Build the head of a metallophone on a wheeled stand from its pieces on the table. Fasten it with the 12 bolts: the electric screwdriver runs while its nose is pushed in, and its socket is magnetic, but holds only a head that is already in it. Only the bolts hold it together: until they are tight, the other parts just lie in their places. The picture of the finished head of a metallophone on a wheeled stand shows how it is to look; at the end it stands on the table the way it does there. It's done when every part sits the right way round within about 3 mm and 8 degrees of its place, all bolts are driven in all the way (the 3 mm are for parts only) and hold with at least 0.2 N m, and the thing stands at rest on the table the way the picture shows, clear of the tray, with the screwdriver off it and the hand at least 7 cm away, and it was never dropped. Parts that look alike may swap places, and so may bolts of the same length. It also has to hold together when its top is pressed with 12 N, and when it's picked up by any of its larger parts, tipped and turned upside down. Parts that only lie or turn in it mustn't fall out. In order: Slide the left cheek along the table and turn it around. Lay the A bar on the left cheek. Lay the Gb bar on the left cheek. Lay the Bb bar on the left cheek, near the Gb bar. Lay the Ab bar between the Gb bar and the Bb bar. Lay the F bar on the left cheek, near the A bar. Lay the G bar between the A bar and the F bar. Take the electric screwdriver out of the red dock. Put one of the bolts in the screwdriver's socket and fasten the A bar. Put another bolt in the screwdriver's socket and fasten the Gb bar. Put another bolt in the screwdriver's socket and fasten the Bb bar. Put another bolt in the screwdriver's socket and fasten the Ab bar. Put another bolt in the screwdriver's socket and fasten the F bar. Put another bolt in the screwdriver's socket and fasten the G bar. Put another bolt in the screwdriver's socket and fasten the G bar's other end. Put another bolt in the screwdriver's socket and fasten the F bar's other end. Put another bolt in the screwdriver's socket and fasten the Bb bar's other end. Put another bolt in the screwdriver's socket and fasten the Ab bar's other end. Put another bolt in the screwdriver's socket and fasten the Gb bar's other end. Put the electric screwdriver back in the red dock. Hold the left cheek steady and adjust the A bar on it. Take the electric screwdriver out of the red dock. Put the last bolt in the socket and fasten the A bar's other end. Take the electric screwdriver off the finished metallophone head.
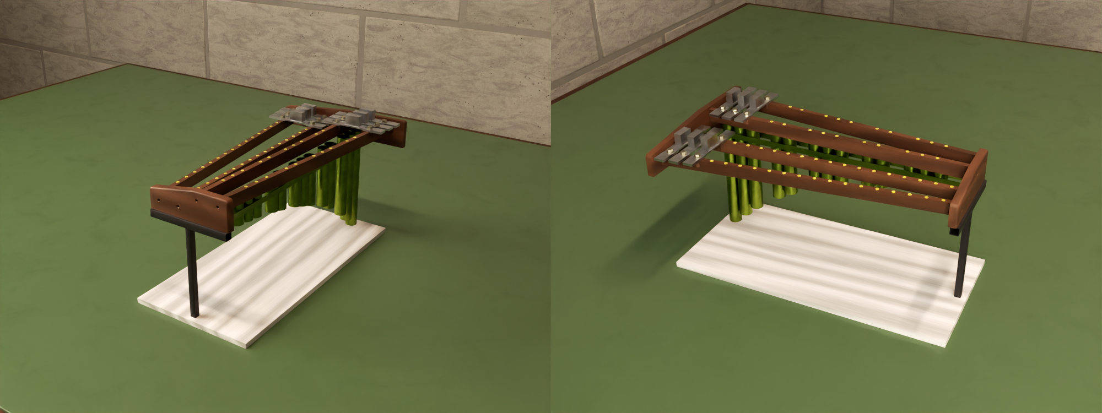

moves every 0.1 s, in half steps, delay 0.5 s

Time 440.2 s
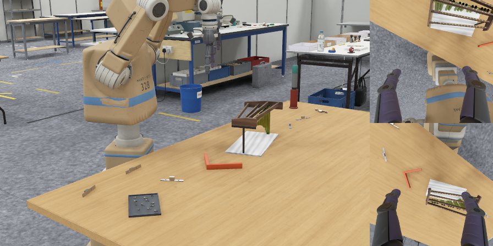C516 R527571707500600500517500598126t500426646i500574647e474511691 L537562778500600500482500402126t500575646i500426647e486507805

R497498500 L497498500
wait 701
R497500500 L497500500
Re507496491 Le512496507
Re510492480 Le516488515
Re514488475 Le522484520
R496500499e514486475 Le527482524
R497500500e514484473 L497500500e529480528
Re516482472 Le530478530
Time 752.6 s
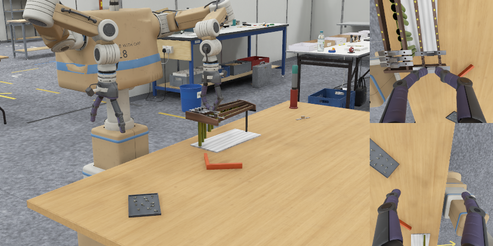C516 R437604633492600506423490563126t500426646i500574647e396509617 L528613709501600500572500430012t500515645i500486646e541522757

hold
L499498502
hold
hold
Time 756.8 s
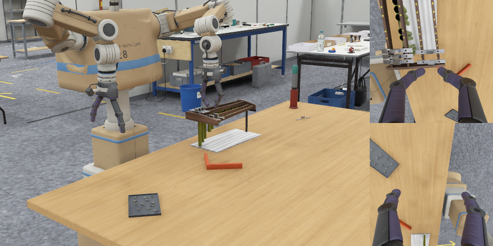C516 R437604633492600506423490563126t500426646i500574647e396509617 L528606708501600499572499431026t500521646i500479646e540516758

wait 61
B500504500
B501512500
B503522500
L504500508 B505532500
B506541500
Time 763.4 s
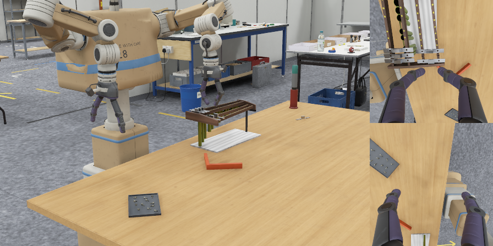C516 R437604633492600506423490563126t500426646i500574647e396509617 L528606708501600500572499431026t500522646i500479646e540516757

B506550500
B507557500
B508563500
B509568500
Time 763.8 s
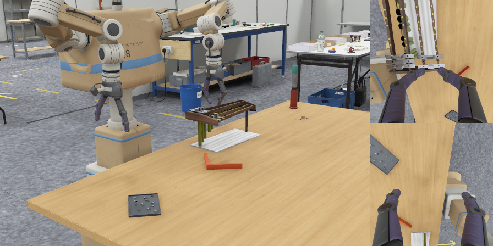C516 R443604639493600506423490563126t500426646i500574647e403509623 L534606714501600500572499431026t500522646i500479646e547516764

B509568500
B509570500
B509567500
B509565500
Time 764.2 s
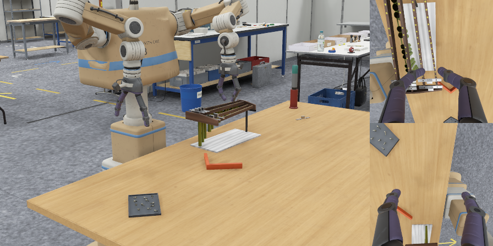C516 R460604655493600506423490563126t500426646i500574647e420509639 L552606730501600500572499431026t500522646i500479646e564516780

B508560500
B507553500
B505544500
B504536500
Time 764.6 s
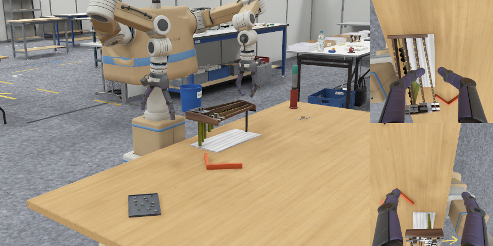C516 R482604674492600506423490563126t500426646i500574647e441509659 L573606750501600500572499431026t500522646i500479646e585516799

B503524500
B502514500
hold
hold
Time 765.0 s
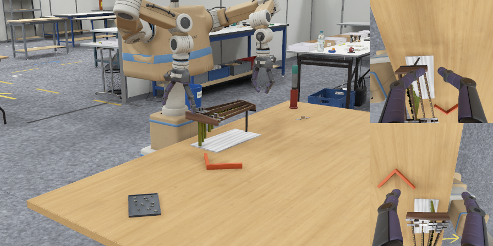C516 R499604690492600506423490563126t500426646i500574647e458509674 L590606766500600500572499431026t500522646i500479646e602516815

hold
hold
hold
hold
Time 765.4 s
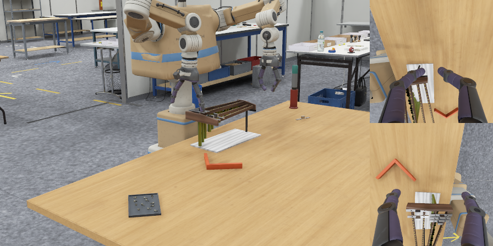C516 R504604695492600506423490563126t500426646i500574647e463509679 L595606770501600500572499431026t500522646i500479646e607516819

hold
hold
hold
hold
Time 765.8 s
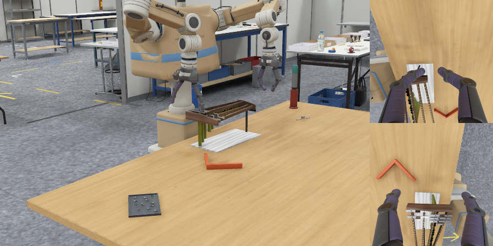C516 R504604695492600506423490563126t500426646i500574647e463509679 L595606770501600500572499431026t500522646i500479646e607516819

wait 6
L501496506t500505500i500495500
L512490514500494500500t500510500i500490500
L526484528500486500500e509486527
L546500546500472500500e518488542
L559524561500462500500
L564540567500456500500
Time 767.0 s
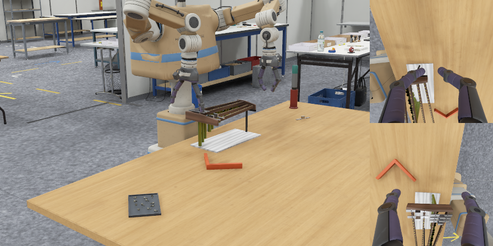C516 R504604695492600506423490563126t500426646i500574647e463509679 L595606770501600500572499431026t500522646i500479646e607516819

L563548572500454500500
L562546571498456499500
L559546571498456499500
L562548573501454498500
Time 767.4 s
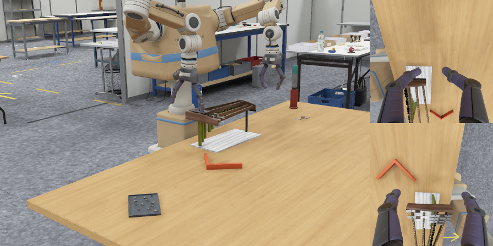C516 R504604695493600506423490563126t500426646i500574647e463509679 L602606777501600500581499442045t500531646i500470647e611515828

L561546568501456498500
L561548568500456500500
L560548567500456500500
L560548567500456497500
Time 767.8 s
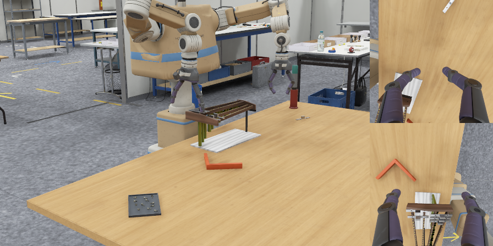C516 R504604695492600506423490563126t500426646i500574647e463509679 L616616791501600499596499471046t500531646i500469647e617523842

L561546565500456497500
L561544562500458497500
L557544560500460500500
L541544545498470499500
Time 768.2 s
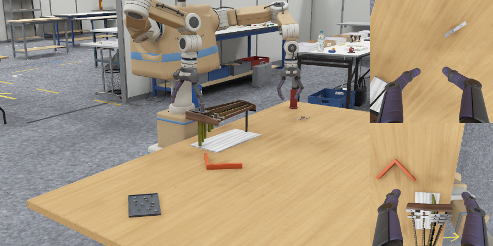C516 R504604695492600506423490563126t500426646i500574647e463509679 L631628808500600500600500508046t500531646i500469647e619530853

L525540530500480497500
L510524513
hold
hold
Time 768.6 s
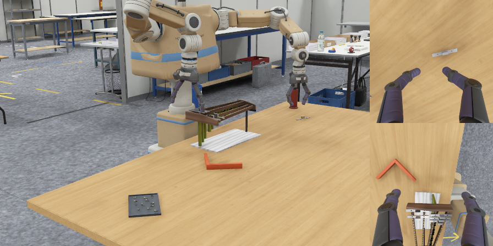C516 R504604695492600506423490563126t500426646i500574647e463509679 L643637819500600500594500535046t500531646i500469647e619538859

hold
L497496500500498500500
hold
L497496500500500500500
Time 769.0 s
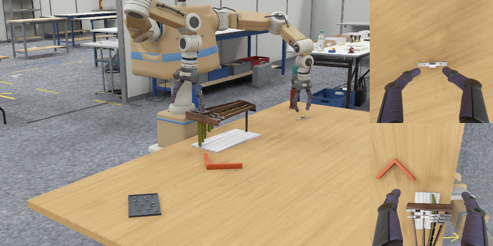C516 R504604695492600506423490563126t500426646i500574647e463509679 L648645825500600500589499546046t500531646i500469647e619542859

hold
hold
hold
hold
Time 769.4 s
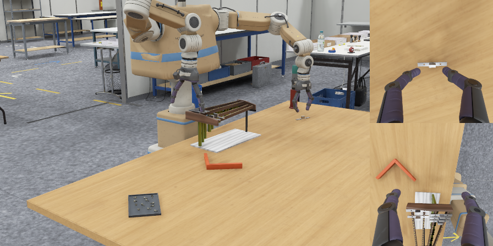C516 R504604695492600506423490563126t500426646i500574647e463509679 L648645825501600501588499547046t500531646i500469647e619542859

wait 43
L499508502500502500500
L501526498500504500500
L501534498
L502530501
L500522503
L499516502
L497508500
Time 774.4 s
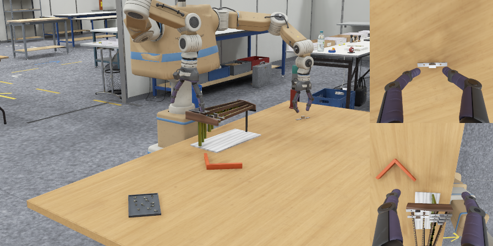C516 R504604695492600506423490563126t500426646i500574647e463509679 L648647824500600501589499545046t500531646i500469647e619543857

L498502499
hold
hold
hold
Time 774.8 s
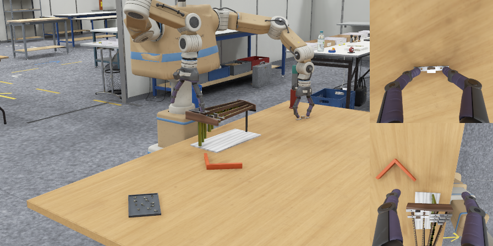C516 R504604695492600506423490563126t500426646i500574647e463509679 L649653825500600501589500545046t500531646i500469647e618547855

Li500499501
hold
L499496502
L499494502
hold
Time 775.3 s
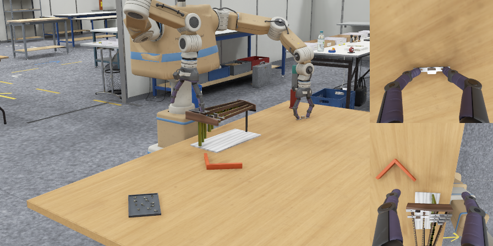C516 R504604695492600506423490563126t500426646i500574647e463509679 L649653824500600500589500545045t500531646i500470646e618548855

hold
hold
Lt500495500i500506500
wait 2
Lt500496500i500506499
Lt500496500i500506499
Lt500496500i500505500
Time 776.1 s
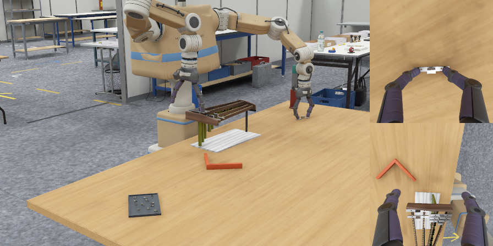C516 R504604695492600506423490563126t500426646i500574647e463509679 L649653824500600501589499545044t500531646i500469647e618547855

Lt500496500i500504500
Lt500496500i500504500
Lt500496500i500505500
Lt500496500i500505500
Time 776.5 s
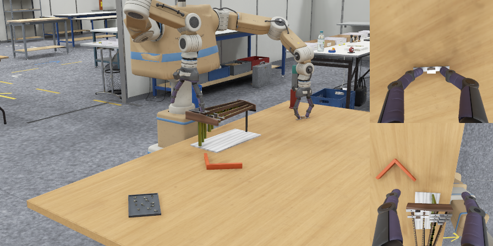C516 R504604695492600506423490563126t500426646i500574647e463509679 L649653824500600501589499545031t500525646i500477646e618547855

Lt500496500i500504500
Lt500496500i500505500
Lt500496500i500505500
Lt500498499i500504498
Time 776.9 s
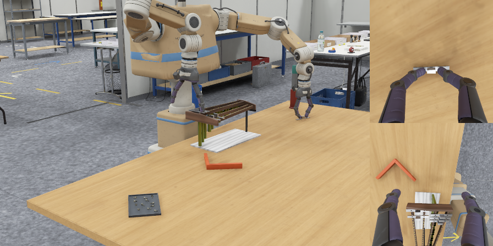C516 R504604695492600506423490563126t500426646i500574647e463509679 L649653824500600501589499545020t500519646i500482646e618547855

Lt500495498i500509496
Lt500491496i500514494
hold
Lt500490496
hold
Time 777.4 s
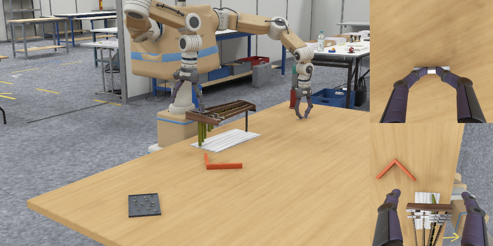C516 R504604695492600506423490563126t500426646i500574647e463509679 L649653824500600501589499545014t500516646i500485647e618547855

Li500514495
hold
hold
hold
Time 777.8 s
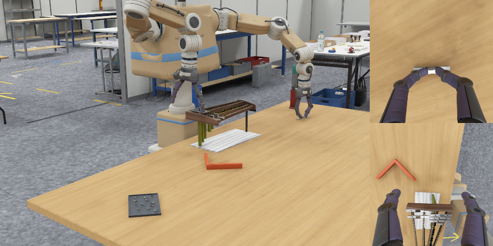C516 R504604695492600506423490563126t500426646i500574647e463509679 L649653824500600501589499545013t500516646i500486646e618547855

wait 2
Li500514494
hold
L497494500
L497480500
L497462500
L497454500e504468505
L499458502
L499472502500502500500
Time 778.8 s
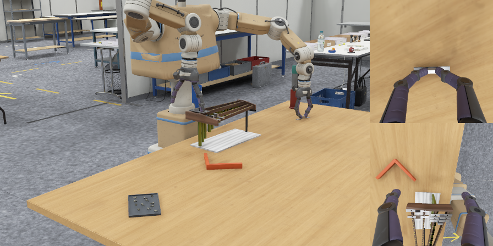C516 R504604695492600506423490563126t500426646i500574647e463509679 L649653824500600501589499545012t500516645i500486646e618547855

hold
hold
L497498500
hold
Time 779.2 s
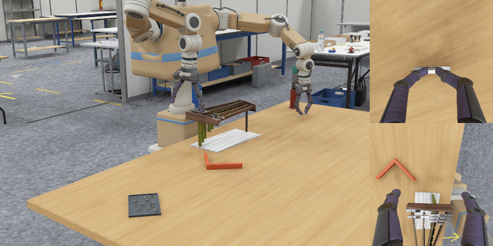C516 R504604695492600506423490563126t500426646i500574647e463509679 L649646824501600500589499545012t500516645i500486646e619541858

hold
hold
hold
hold
hold
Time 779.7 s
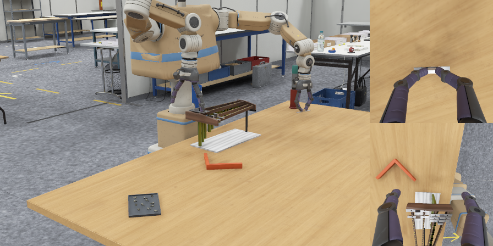C516 R504604695492600506423490563126t500426646i500574647e463509679 L649644824501600500590499544012t500516645i500486646e619541858

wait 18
L497484500
L497456500
L497428500
L496408502
L497398500
L499394502
L499404502
L498420499
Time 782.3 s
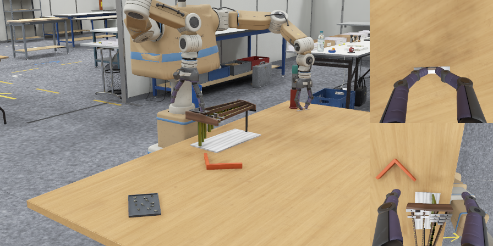C516 R504604695492600506423490563126t500426646i500574647e463509679 L649636824501600500590499544012t500516645i500486646e619536861

L497444500e496468492
L497472500
hold
hold
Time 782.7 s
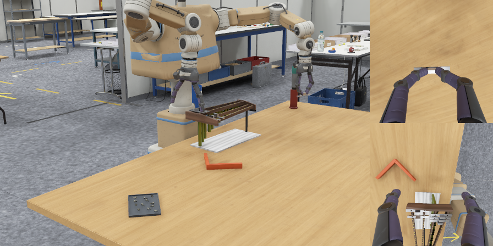C516 R504604695492600506423490563126t500426646i500574647e463509679 L649616824501600500590499544012t500516645i500486646e618526865

hold
hold
hold
B500498500
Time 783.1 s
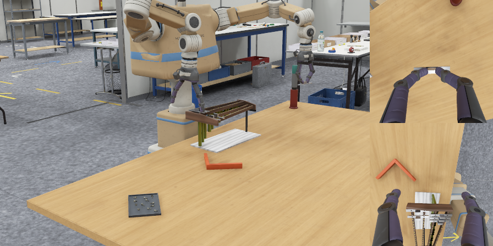C516 R504604695492600506423490563126t500426646i500574647e463509679 L649609824501600500590499544012t500516645i500486646e617522865

B499491500
B497481500
B496471500
B495461500
B494452499
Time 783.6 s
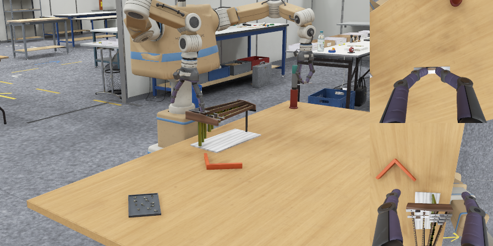C516 R504604695492600506423490563126t500426646i500574647e463509679 L649609824501600500590499544012t500516645i500486646e617522865

B493445499
Lt500491497 B492439500
B491436500
B491432499
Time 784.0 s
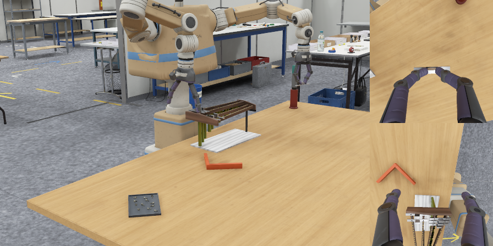C516 R495604687492600506423490563126t500426646i500574647e453509671 L640609816501600500590499544012t500516645i500486646e609522857

B491432499
B491434500
B492438500
B492442499
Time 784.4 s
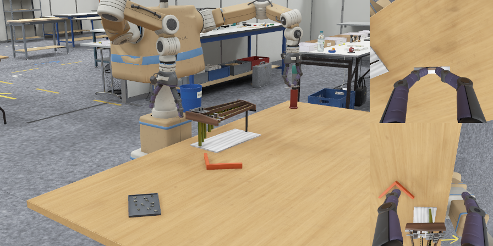C516 R479604672492600506423490563126t500426646i500574647e435509654 L625609802501600500590499544013t500516646i500486646e590522840

B493449499
B495457500
B496467500
B497477500
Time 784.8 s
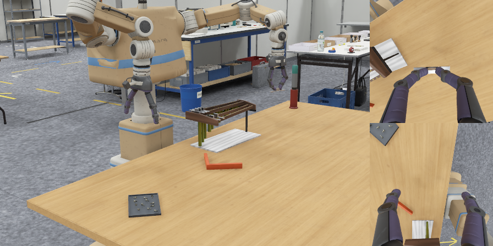C516 R458604653492600506423490563126t500426646i500574647e415509635 L603609782501600501590499544013t500516646i500487646e569522821

B498488500
hold
hold
hold
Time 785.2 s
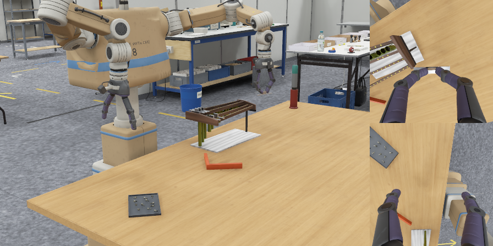C516 R442604639493600506423490563126t500426646i500574647e401509623 L588608768501600501590499544013t500516646i500487646e556522808

hold
hold
hold
hold
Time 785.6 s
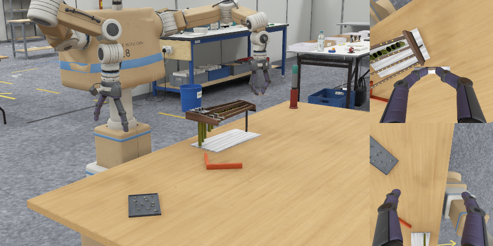C516 R440604637492600506423490563126t500426646i500574647e398509621 L585609765501600500590499544013t500516646i500487646e553522806

hold
hold
hold
hold
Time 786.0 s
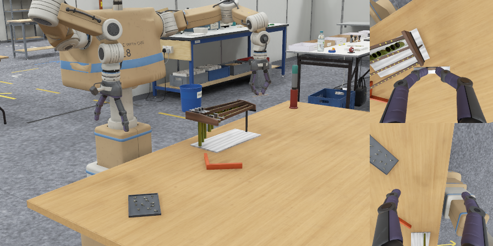C516 R439604636492600506423490563126t500426646i500574647e398509621 L585609765501600501590499544013t500516646i500487646e553522806

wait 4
L496496499500502500500
L483486487500512500500
L466478469500526500500
L444480449500536500500
L427490434500544500500
L422496427500546500500
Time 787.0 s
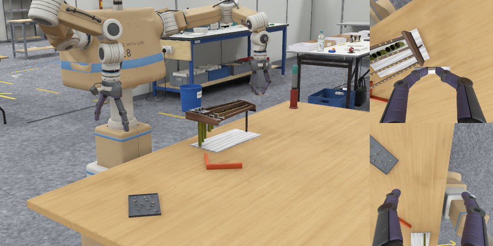C516 R440604637492600506423490563126t500426646i500574647e398509621 L585609765501600500590499543013t500516646i500487646e554522806

L421496426500548500500
L418494424499548502500e495484431
L418494424499548502500e489472423
L422496424499548502500
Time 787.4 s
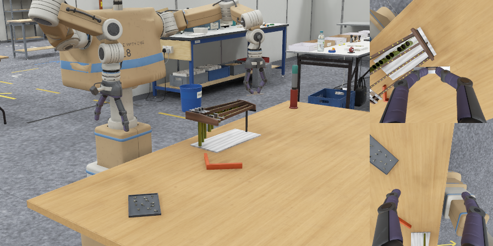C516 R440604637492600506423490563126t500426646i500574647e398509621 L575606755501600500598499520013t500516646i500487646e554520802

L425498427499546502500
L421500429499546502500e477492416
L418500429500548500500
L421500432500546500500
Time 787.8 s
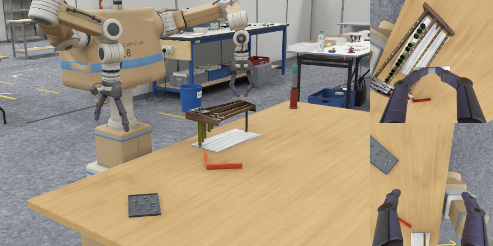C516 R440604636492600506423490563126t500426646i500574647e398509621 L558605738502600500599498485013t500516646i500487646e553516789

L426502435499544502500
L447512454499534502500
L470524477499524502500
L488520493499514502500
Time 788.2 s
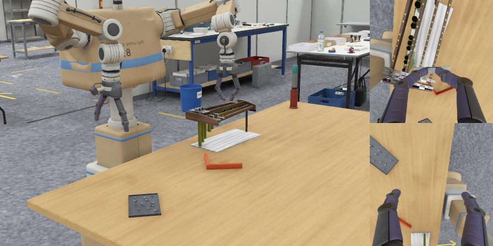C516 R439604636492600506423490563126t500426646i500574647e399509621 L540606721501600500586499449012t500516646i500487646e548513772

L497506500
hold
hold
hold
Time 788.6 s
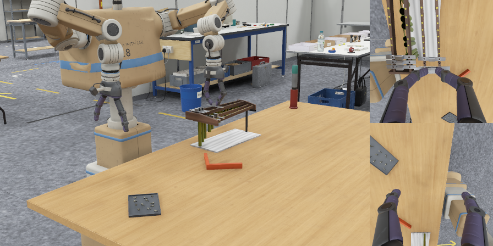C516 R439604636492600506423490563126t500426646i500574647e398509621 L530609712501600500573500432012t500516646i500487646e543515760

hold
hold
hold
hold
hold
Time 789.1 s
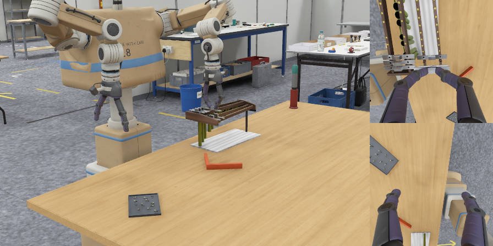C516 R439604636492600506423490563126t500426646i500574647e398509621 L530610712500600500572500430012t500516646i500487646e543516759

hold
Lt500490496
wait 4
L500500503
L503514502
L508528503500498500500
L506532505
L502526504498498499500
L500520503
L500516503
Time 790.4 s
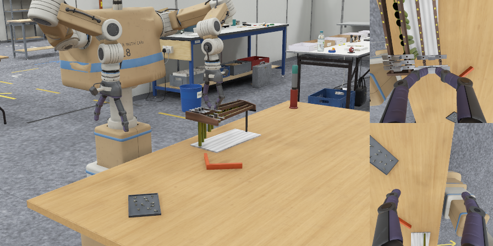C516 R439604636493600506423490563126t500426646i500574647e398509621 L530611712500600500572500430012t500516646i500487646e543517759

L500508503
hold
hold
hold
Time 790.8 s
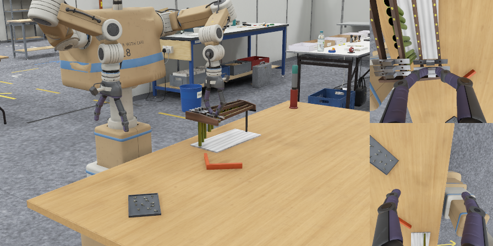C516 R439604636492600506423490563126t500426646i500574647e398509621 L531618712501600500573499431012t500516646i500487646e544521758

hold
hold
hold
hold
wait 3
